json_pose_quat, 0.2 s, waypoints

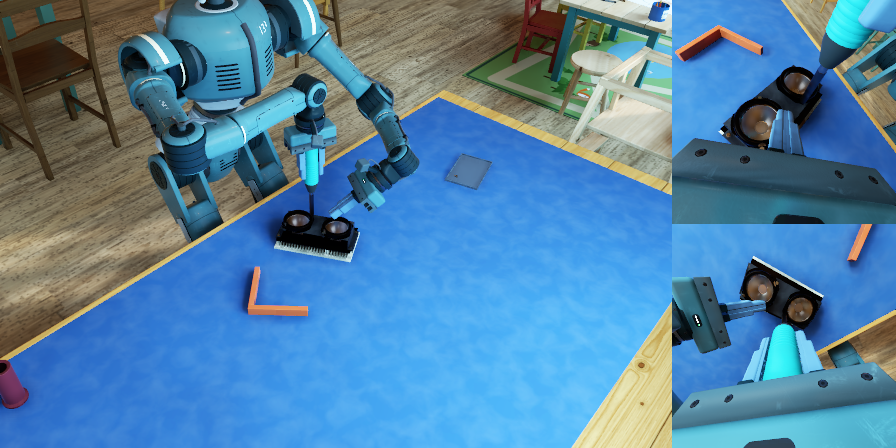R 378 -39 193, 2 0 -100, -36 -93 0, 34. L 430 -10 79, -41 -69 -59, -86 51 -1, 0. Base. Camera 1230 -883 1056, -51 56 -65, 73 68 2
{"right": {"position": [0.378, -0.039, 0.193], "rotation": [0.000, 0.983, -0.184, 0.009], "gripper": 0.034}, "left": {"position": [0.430, -0.010, 0.079], "rotation": [0.391, 0.439, -0.777, 0.225], "gripper": 0.000}, "base": [0.000, 0.000, 0.000]}

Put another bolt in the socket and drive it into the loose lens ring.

{"right": {"position": [0.378, -0.040, 0.189], "rotation": [0.001, 0.983, -0.184, 0.005], "gripper": 0.000}, "left": {"position": [0.430, -0.009, 0.073], "rotation": [0.388, 0.442, -0.778, 0.220]}}
